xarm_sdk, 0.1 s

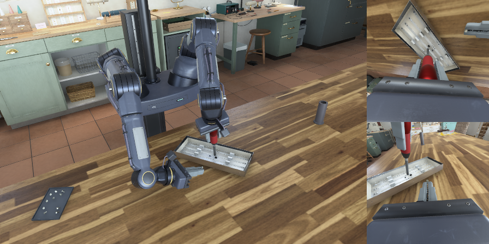R 584 -72 60, -1 95 -31, 100 1 0, 2. L 530 24 147, -30 25 -92, -19 -96 -20, 35. Base. Camera 1233 -435 742, -76 37 -53, 46 89 -6
right.set_servo_cartesian([583.8, -71.7, 59.7, -179.6, -71.7, 90.5])
right.set_gripper_position(14)
left.set_servo_cartesian([530.2, 24.1, 147.3, -167.8, 19.6, -7.1])
left.set_gripper_position(270)
base.move(0.0, 0.0, 0.0)

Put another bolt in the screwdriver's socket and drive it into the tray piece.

right.set_servo_cartesian([583.5, -71.6, 59.8, -179.7, -71.7, 90.6])
right.set_gripper_position(1)
left.set_servo_cartesian([531.4, 24.3, 157.6, -167.5, 19.7, -7.0])
left.set_gripper_position(193)
base.move(0.0, -0.2, 0.0)
